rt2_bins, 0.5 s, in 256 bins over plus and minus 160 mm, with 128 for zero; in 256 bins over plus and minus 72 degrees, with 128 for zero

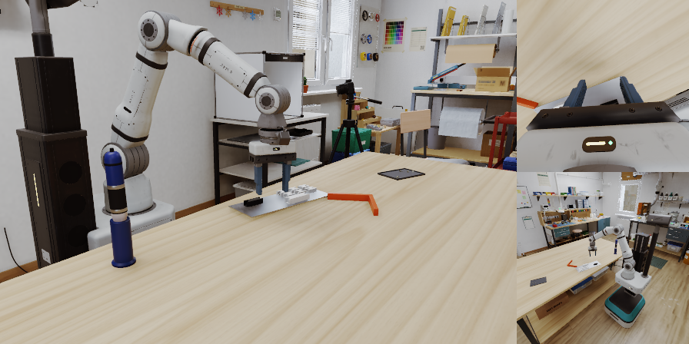R 168 -489 848, 0 0 -100, -86 51 0, 62. Base. Camera -614 -1079 1147, 75 61 -25, 63 -78 0

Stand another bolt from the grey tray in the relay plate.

0 134 127 125 128 128 128 111 128 128 128
